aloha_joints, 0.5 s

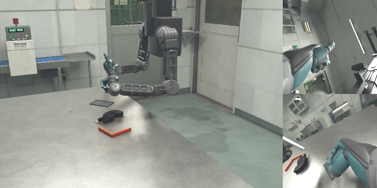R joints -2 25 -36 114 38 -33 54, 411 42 98, -8 88 -47, 100 5 -7, 0, tips 19 41 106, 19 54 108, 7 45 63, -10 43 56. L joints -2 17 -2 100 155 -81 8, 383 191 353, -59 -48 65, -80 47 -38, 0, tips 66 -95 79, 21 -39 77, 5 -36 72, -11 -35 67. Torso joints 361. Base. Camera 699 2073 700, -24 -92 -30, -97 26 -1
[-0.035, 0.296, -0.032, 1.748, 2.708, -1.408, 0.147, 0.00, 0.066, -0.095, 0.079, 0.021, -0.039, 0.077, 0.005, -0.036, 0.072, -0.011, -0.035, 0.067, -0.038, 0.442, -0.636, 1.996, 0.671, -0.570, 0.945, 0.00, 0.019, 0.041, 0.106, 0.019, 0.054, 0.108, 0.007, 0.045, 0.063, -0.010, 0.043, 0.056, 0.361, 0.000, 0.000, 0.000]

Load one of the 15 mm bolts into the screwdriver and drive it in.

[-0.034, 0.295, -0.032, 1.748, 2.709, -1.410, 0.146, 0.00, 0.065, -0.095, 0.080, 0.021, -0.039, 0.072, 0.005, -0.038, 0.066, -0.011, -0.037, 0.065, -0.038, 0.442, -0.636, 1.996, 0.671, -0.571, 0.945, 0.00, 0.018, 0.050, 0.101, 0.022, 0.043, 0.100, 0.007, 0.044, 0.063, -0.010, 0.043, 0.056, 0.361, 0.000, 0.000, 0.000]
